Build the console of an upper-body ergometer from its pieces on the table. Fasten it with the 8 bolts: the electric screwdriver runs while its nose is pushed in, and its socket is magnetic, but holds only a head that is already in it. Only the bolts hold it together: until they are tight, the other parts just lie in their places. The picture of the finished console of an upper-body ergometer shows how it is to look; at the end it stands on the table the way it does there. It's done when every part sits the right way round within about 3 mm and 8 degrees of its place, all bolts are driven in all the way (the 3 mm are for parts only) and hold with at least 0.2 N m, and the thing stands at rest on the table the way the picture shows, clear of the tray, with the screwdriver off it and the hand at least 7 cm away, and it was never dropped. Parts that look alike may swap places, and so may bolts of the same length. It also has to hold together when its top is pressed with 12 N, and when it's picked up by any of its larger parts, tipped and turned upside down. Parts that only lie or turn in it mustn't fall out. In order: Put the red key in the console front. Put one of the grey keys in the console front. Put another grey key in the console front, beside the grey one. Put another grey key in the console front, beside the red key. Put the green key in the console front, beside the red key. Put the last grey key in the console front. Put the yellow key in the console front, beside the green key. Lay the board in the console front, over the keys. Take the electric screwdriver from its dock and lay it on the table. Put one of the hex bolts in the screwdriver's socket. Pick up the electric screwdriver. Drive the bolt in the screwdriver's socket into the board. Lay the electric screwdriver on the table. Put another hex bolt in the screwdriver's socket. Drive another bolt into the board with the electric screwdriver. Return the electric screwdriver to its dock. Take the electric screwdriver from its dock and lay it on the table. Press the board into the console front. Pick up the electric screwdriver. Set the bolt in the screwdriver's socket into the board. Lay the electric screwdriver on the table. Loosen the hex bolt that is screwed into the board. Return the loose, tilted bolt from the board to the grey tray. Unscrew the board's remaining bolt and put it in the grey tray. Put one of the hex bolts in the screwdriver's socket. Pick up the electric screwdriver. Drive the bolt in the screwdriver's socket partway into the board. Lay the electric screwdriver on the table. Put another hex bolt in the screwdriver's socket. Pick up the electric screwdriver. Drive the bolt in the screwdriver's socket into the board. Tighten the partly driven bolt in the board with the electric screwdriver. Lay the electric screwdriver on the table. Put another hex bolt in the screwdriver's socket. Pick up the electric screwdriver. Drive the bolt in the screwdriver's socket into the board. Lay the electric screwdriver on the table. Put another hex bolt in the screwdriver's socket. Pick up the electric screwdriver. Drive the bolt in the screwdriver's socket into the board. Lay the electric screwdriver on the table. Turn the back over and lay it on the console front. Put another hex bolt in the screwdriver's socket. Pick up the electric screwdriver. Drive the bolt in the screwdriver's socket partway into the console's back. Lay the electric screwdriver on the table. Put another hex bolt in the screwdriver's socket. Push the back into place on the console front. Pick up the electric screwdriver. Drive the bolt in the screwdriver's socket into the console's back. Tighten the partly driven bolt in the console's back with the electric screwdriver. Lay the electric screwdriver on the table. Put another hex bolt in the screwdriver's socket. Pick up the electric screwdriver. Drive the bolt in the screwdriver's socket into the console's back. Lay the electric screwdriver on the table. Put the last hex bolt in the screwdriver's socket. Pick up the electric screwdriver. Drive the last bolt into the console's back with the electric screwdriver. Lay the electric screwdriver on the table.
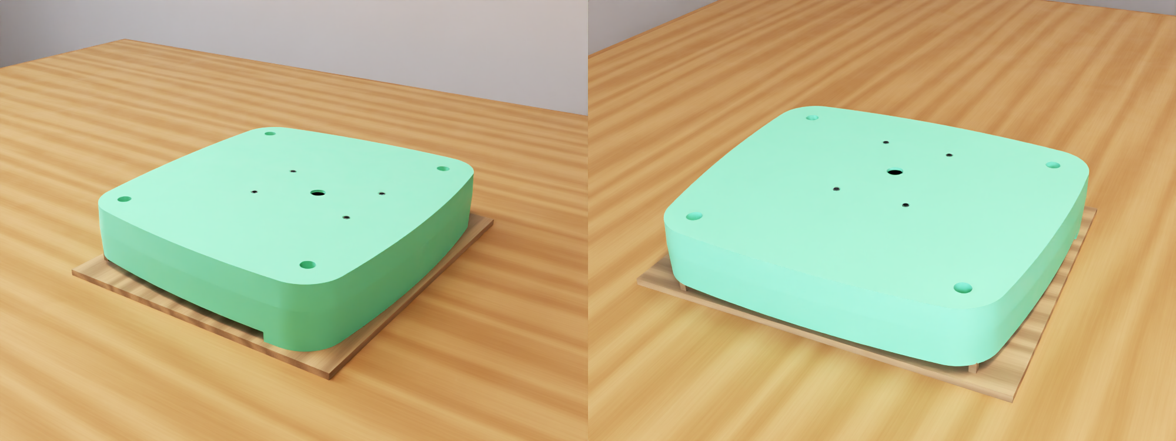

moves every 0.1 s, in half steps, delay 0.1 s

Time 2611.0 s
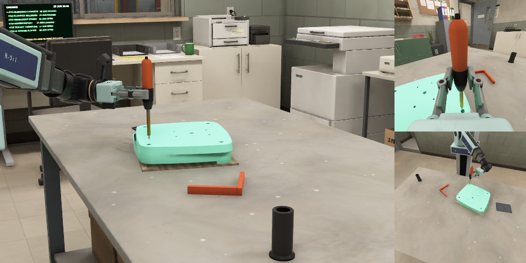C513 R465565638595499469469498405030e401557634

hold
hold
hold
hold
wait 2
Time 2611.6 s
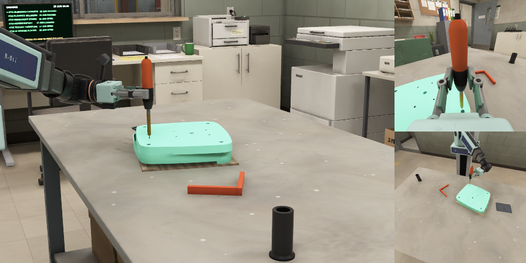C513 R465564639595498470470498405030e401557633

hold
hold
hold
hold
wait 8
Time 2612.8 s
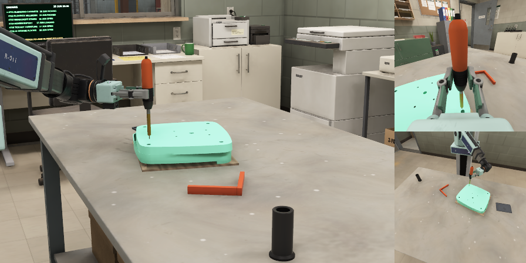C513 R465564639595498470470498405030e401557633

hold
hold
hold
hold
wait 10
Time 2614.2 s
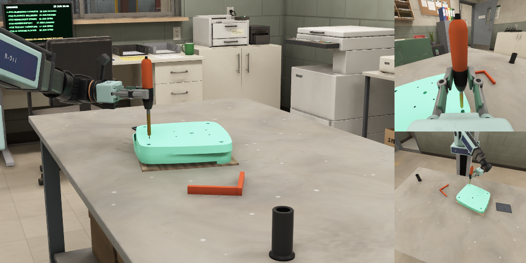C513 R465564639595498470470498405030e401557633

hold
hold
hold
hold
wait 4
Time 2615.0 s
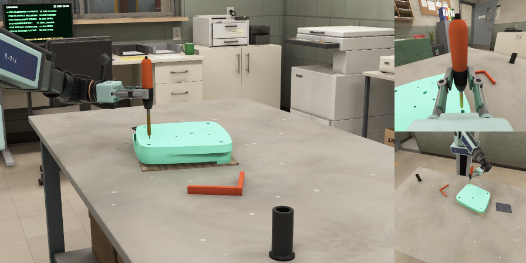C513 R465564639595498470470498405030e401557633

hold
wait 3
R500500500
R499504498
R499508498
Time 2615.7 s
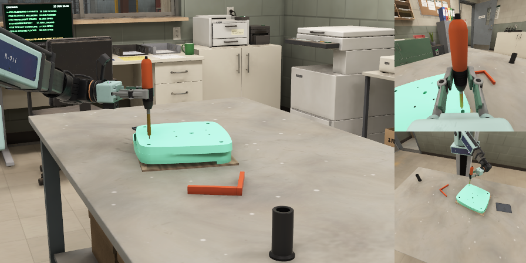C513 R465565639595498470470498405030e401557633

R499510498
R500512500
R500512500
R497514499
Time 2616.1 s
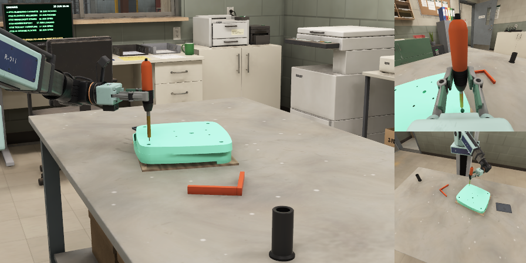C513 R465566638595498470470498405030e401558633

R497514499
R497512499
R500512500
R500512500
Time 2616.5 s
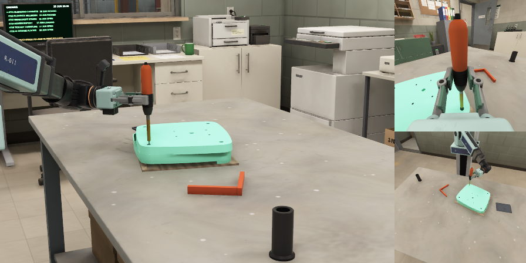C513 R465569638595498470470498405030e400561633

R500512500
R500512500
R499512498
R502512499
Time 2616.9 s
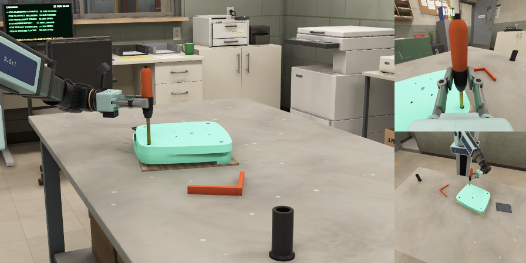C513 R465571638595498470470498405030e400562633

R502510499
R500508500
R499506498
R497506499
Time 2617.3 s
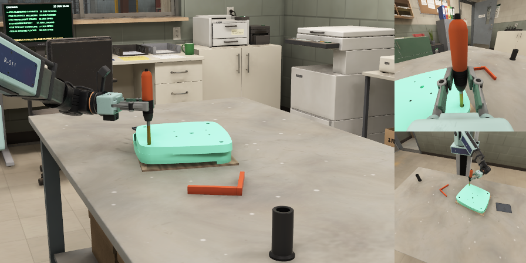C513 R465573638595499470470498405030e401564633

hold
R500500500
hold
hold
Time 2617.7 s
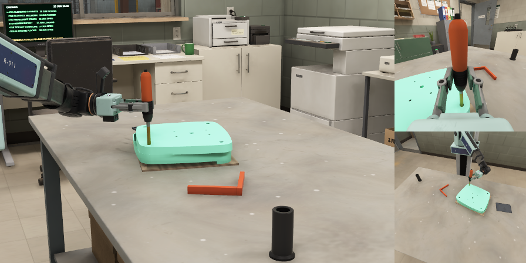C513 R465573638595498470470499405030e400565633

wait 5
R501498502
hold
R501500502
R499500503
hold
R496500501
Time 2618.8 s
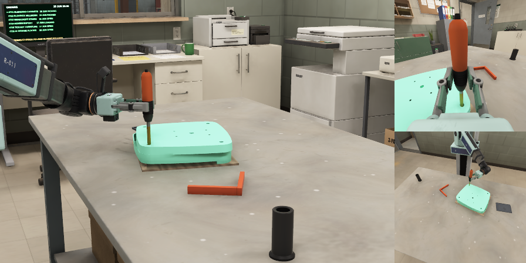C513 R465573638595498470470498405030e401564634

R497500499
R497500497
hold
R499498496
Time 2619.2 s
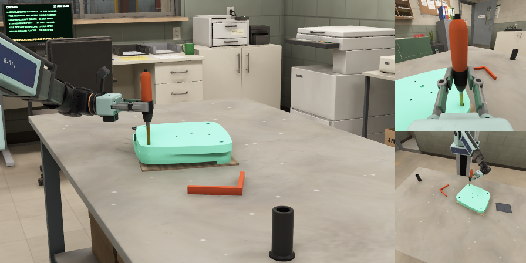C513 R465573638595498470470498405030e400565634

R501498497
R501500497
R504500499
hold
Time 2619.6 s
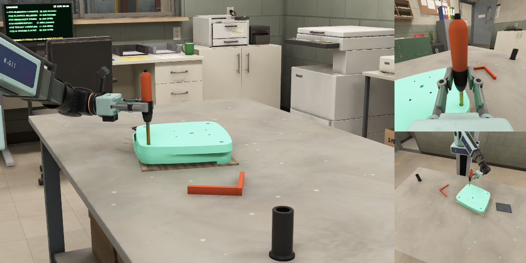C513 R465573638595498470470499405030e400564633

R503500501
R503500501
R501500502
R501500502
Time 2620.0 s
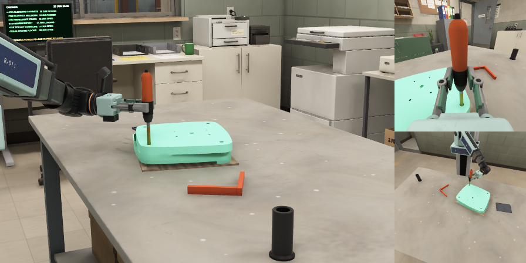C513 R465574638595499470470498405030e401565633

R499500503
hold
R498500501
hold
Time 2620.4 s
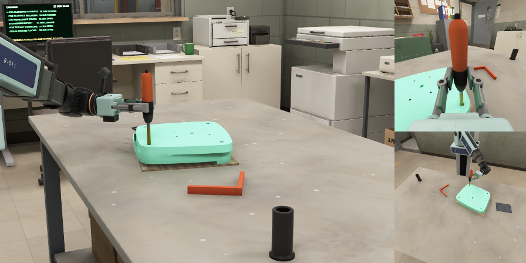C513 R465574638595498470470498405030e401565634

R499500498
hold
hold
R500500500
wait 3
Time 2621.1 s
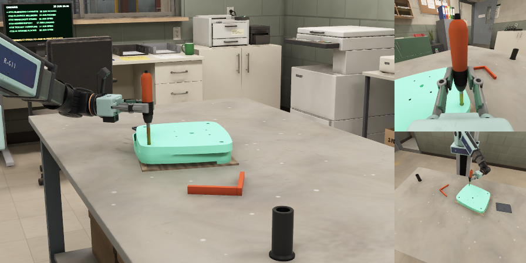C513 R465574638595498470470498405030e401565633

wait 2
R497500499
R497502499
R499504498
hold
R500502500
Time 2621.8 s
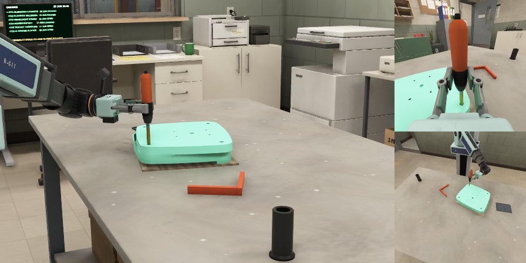C513 R465574638595498470470498405030e400565633

R500502500
hold
hold
R500500500
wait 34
R500502500
R500504500
hold
R500504500
R500504500
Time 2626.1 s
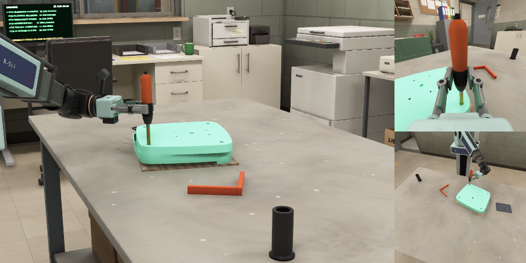C513 R465575638595498470470499405030e400566633

hold
R500504500
R500506500
hold
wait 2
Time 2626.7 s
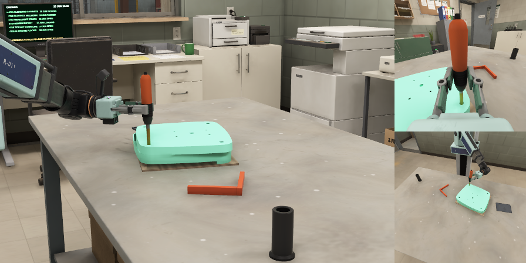C513 R465575638595498470470499405030e400566633

hold
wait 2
R500506500
hold
hold
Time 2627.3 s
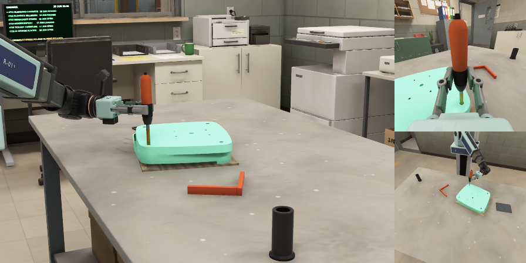C513 R464575638595498470470499405030e400566633

hold
hold
hold
hold
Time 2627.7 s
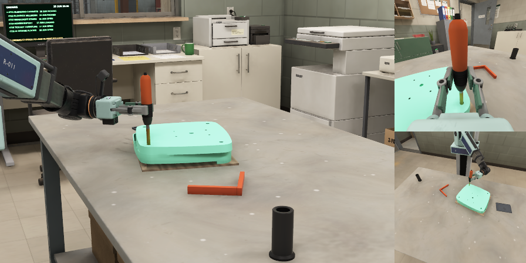C513 R464575638595498470470499405030e400567633

hold
hold
R503502501
R501498502
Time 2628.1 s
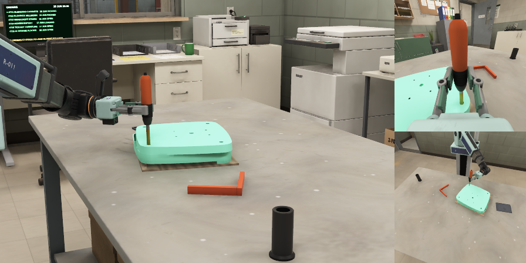C513 R464575638595498470470499405030e400567633

hold
R500498500
hold
hold
